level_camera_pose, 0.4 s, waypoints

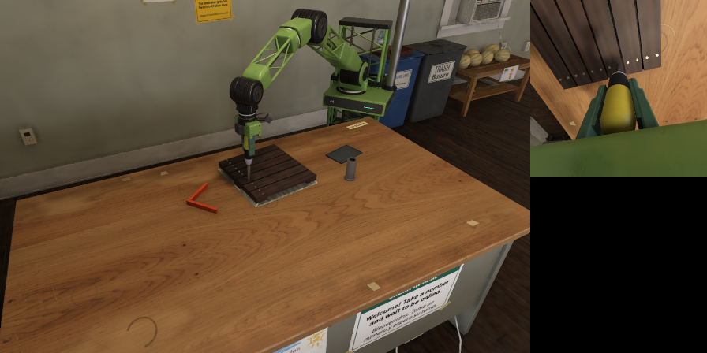R -68 704 1208, 0 100 1, 54 1 -84, 33. Base. Camera 876, 0 56 83, 100 1 0
R483676552500600501554501416033 B500500500

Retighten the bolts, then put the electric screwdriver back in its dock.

R488672544499600500554500416000
